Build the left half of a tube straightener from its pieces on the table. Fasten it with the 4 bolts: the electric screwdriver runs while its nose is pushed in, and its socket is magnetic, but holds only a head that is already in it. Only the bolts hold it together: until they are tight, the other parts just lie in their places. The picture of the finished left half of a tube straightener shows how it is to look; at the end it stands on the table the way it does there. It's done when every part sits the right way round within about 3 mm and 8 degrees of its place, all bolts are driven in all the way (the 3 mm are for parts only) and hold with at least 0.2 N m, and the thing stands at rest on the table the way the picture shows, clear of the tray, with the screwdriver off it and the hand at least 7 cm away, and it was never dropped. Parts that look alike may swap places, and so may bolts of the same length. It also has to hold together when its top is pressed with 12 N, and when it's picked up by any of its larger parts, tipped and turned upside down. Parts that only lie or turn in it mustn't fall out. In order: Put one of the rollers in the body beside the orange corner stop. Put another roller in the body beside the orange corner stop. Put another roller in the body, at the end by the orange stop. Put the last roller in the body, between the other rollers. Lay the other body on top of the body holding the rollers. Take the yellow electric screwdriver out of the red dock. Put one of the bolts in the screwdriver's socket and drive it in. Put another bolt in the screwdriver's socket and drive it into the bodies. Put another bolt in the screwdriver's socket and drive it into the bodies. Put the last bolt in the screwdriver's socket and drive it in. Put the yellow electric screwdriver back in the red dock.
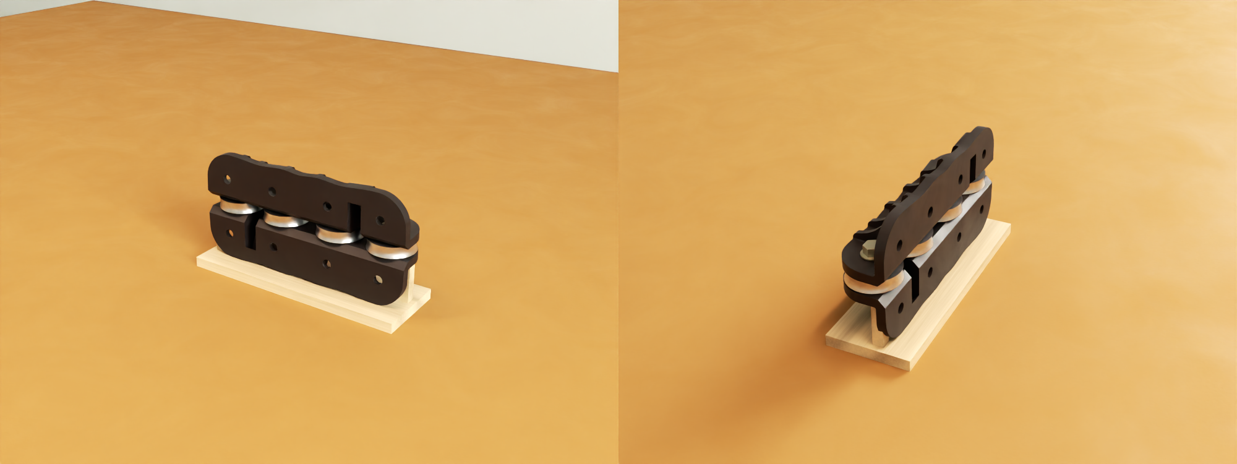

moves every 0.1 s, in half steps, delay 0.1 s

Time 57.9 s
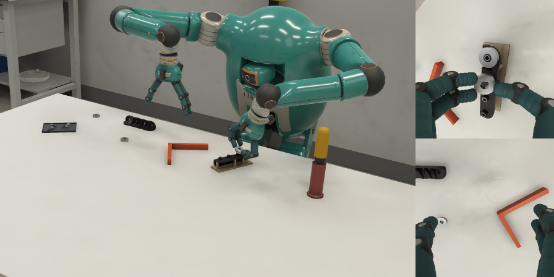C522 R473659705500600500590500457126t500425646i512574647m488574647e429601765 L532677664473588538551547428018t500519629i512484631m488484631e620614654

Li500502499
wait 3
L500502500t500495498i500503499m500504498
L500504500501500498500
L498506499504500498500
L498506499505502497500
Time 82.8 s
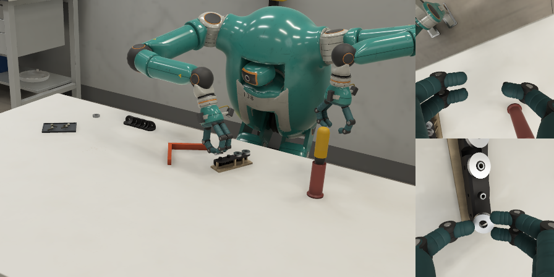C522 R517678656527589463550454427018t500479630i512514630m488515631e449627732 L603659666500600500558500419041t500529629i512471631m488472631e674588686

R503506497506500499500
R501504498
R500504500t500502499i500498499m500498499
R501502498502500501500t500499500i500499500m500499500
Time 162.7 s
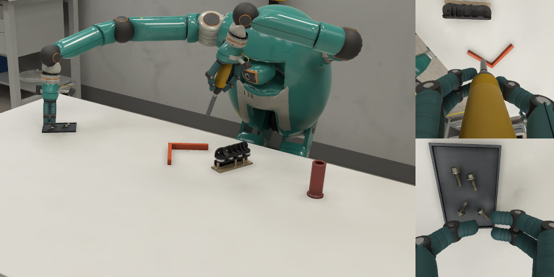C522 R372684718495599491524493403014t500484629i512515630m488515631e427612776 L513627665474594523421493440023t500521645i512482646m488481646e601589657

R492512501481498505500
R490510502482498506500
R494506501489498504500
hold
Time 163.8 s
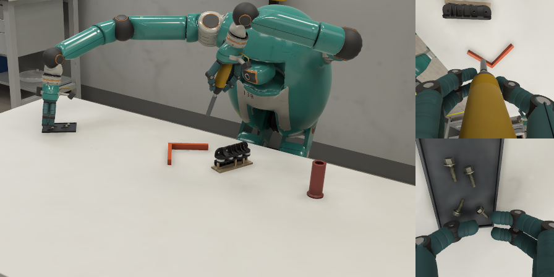C522 R370687717491597478526481405014t500484629i512515630m488515631e426613782 L513627665474594523421493440023t500521645i512482646m488481646e601589657

R500510500
R500510500
R500510500
R501510498
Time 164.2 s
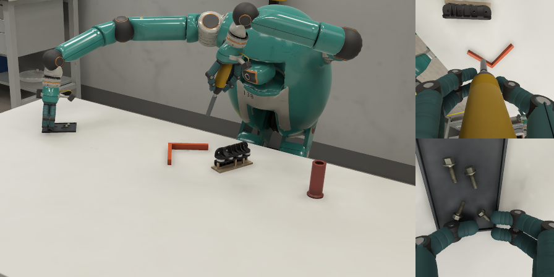C522 R370689717491597478526481405014t500484629i512515630m488515631e427614781 L513627665474594523421493440023t500521645i512482646m488481646e601589657

R501510498
R500500500
Rt500499501
hold
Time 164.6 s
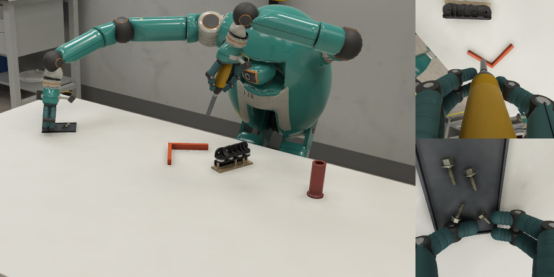C522 R370689717491597479526481405014t500484629i512515630m488515631e427614781 L513627665474594523421493440023t500521645i512482646m488481646e601589657

Rt500499501
hold
Rt500499501
hold
Rt500503501i500497500m500497500
Rt500505500i500495500m500495500
R500502500m500495500
Rt500504500i500495500m500495500
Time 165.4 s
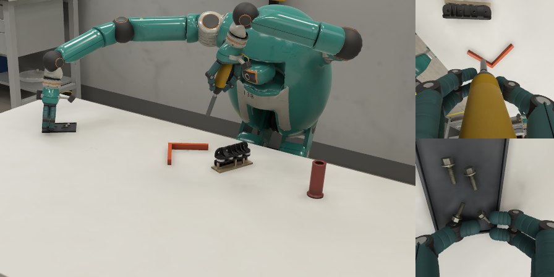C522 R370690717491597479526481405006t500488629i512511630m488511631e427614781 L513627665474594523421493440023t500521645i512482646m488481646e601589657

R500502500t500503500i500495500m500495500
Rt500503500i500495500m500495500
R500504500t500503500i500495500m500495500
Rt500504501
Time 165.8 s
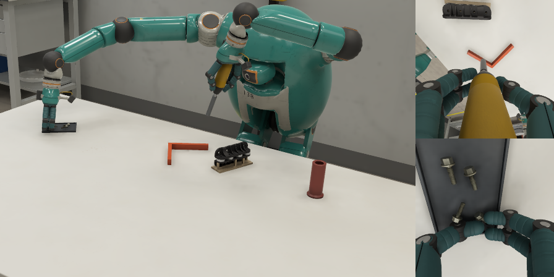C522 R370690717491597478526481405000t500491629i512506631m488506631e427614781 L513627665474594523421493440023t500521645i512482646m488481646e601589657

R500504500t500499500i500499500m500499500
Rt500500499i500499499m500499499
Rt500502497i500497498m500498498
Rt500503497i500497498
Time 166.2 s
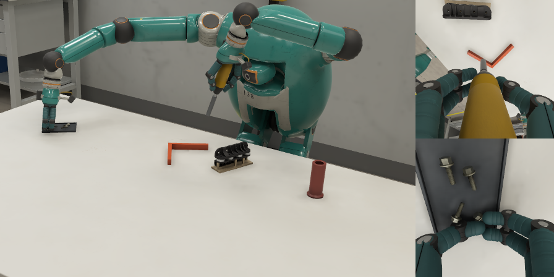C522 R370690717491597478526481405000t500492628i512505630m488503630e427615781 L513627665474594523421493440023t500521645i512482646m488481646e601589657

Rt500503498m500498498
Rt500504499i500497499m500497499
Rm500498499
hold
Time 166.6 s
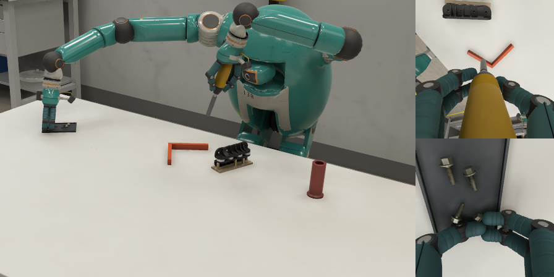C522 R370690717491597479526481405000t500493628i512505630m488502629e427615781 L513627665474594523421493440023t500521645i512482646m488481646e601589657

Rt500503498i500496499m500498499
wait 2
R502496501
R502486504
R506472505498500499500t500504498
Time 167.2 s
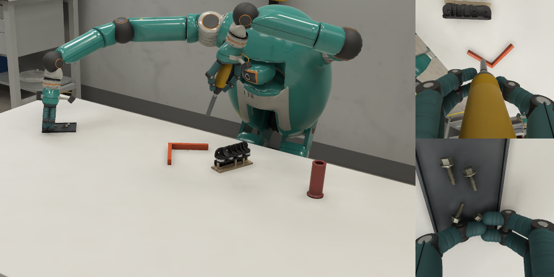C522 R371689717491597479526482405000t500493629i512505630m488502629e427614782 L513627665474594523421493440023t500521645i512482646m488481646e601589657

R515462504499502494500t500502499i500498499m500499500
R532460498503508487500
R551464485504514480500
R572476471505518471500
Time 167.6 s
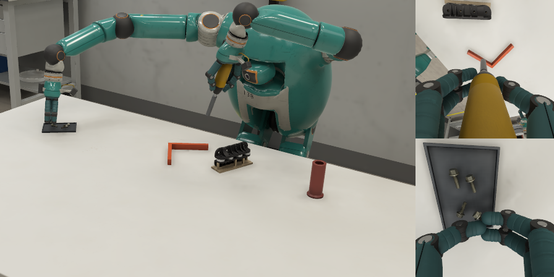C522 R376682717497598480521481404000t500493629i512505630m488502630e426610784 L513627665474594523421493440023t500521645i512482646m488481646e601589657

R589488464506522464500
R595494461506524461500
R594496466506524461500e501504483
R592494466506524461500
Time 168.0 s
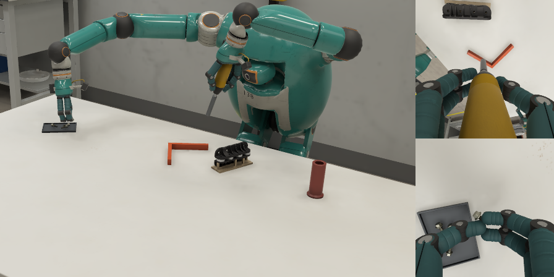C522 R395679710519597482500482402000t500493629i512505630m488502630e427610780 L513627665474594523421493440023t500521645i512482646m488481646e601589657

R592490466507524459500
R594490466507524459500
R596492467507526459500
R598492468507526459500e501510498
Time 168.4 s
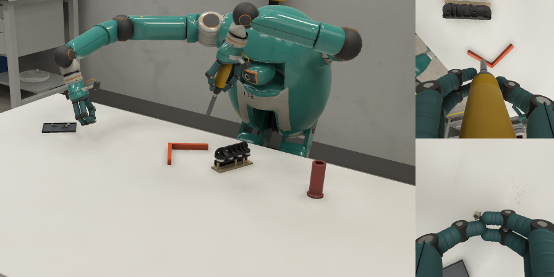C522 R416677703543589482478491403000t500493629i512505630m488502630e427613778 L513627665474594523421493440023t500521645i512482646m488481646e601590657

R599490467506526458500
R595492469506524461500
R589496472506524461500
R591498473506524461500
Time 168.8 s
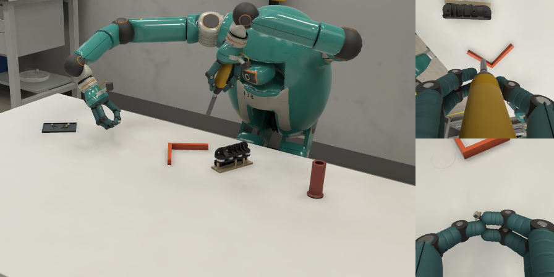C522 R440675695565572475457507410000t500493629i512505630m488502630e427616778 L513627665474594523421493440023t500521645i512482646m488481646e601590657

R598498474506524461500e501516508
R604498471504526460500
R603498468506526458500
R599498467507524459500i500498500e508558509
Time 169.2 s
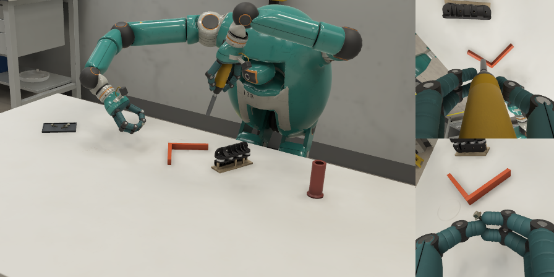C522 R459674689576555466447523419000t500493629i512505630m488502630e427621780 L513627665474594523421493440023t500521645i512482646m488481646e601589657

R592492466506524464500e513574513
R593492467505524463500e519582515
R600490468506526461500t500503498i500498499e524586512
R604492466507526459500e534594509
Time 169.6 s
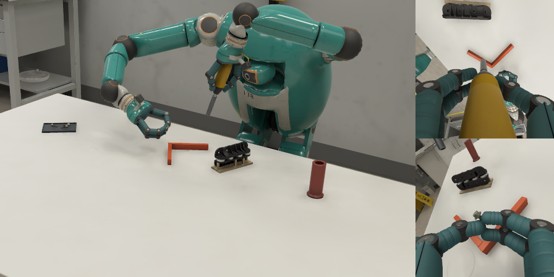C522 R480672682582534454443543430000t500493629i512504631m488502630e431638782 L513627665474594523421493440023t500521645i512482646m488481646e601589657

R602492466506526458500
R591494470505524463500
R580498477504520470500e537566499
R559500484504514480500
